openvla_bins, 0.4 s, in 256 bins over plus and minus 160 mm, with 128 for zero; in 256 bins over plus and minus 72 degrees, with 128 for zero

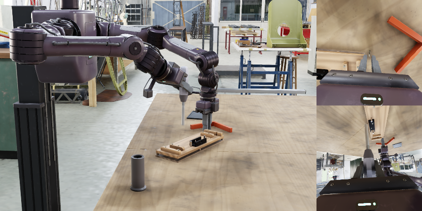R 92 -57 1379, 60 40 69, -70 -16 70, 29. L 204 94 1693, 0 97 23, 63 -17 76, 13. Base. Camera 1265, 0 -97 -22

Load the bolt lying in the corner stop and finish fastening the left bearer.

128 128 128 128 128 128 0 128 136 130 128 128 128 19 128 128 128
